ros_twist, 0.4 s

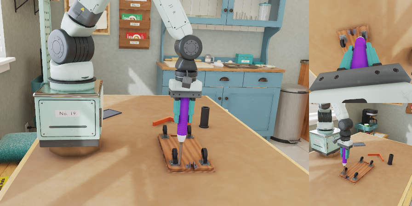R 361 -205 179, 0 -2 -100, -100 3 0, 32. Camera 144 -1026 453, 14 95 -26, 99 -14 4

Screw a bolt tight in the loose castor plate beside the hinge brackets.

twist: {linear: {x: 0.001, y: -0.001, z: -0.002}, angular: {x: 0.00, y: 0.00, z: 0.00}}
gripper: {position: 0.000}
